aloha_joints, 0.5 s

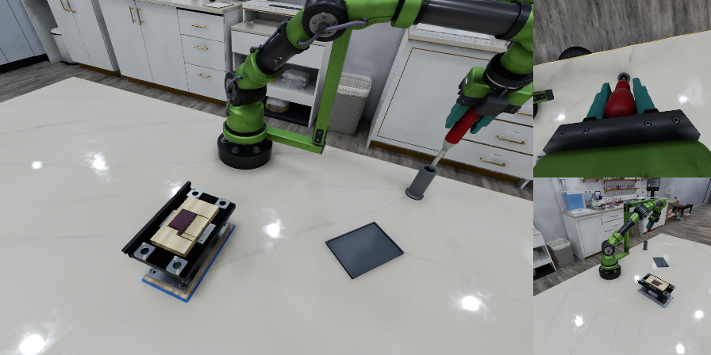R joints -56 44 52 63 -39 99 68, -22 511 239, -42 1 -91, 0 100 1, 38. Camera 607 294 500, -70 -25 -67, -38 92 6
[-0.972, 0.760, 0.904, 1.097, -0.675, 1.727, 1.179, 0.41]

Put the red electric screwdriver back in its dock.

[-0.990, 0.755, 0.891, 1.130, -0.684, 1.683, 1.215, 0.00]
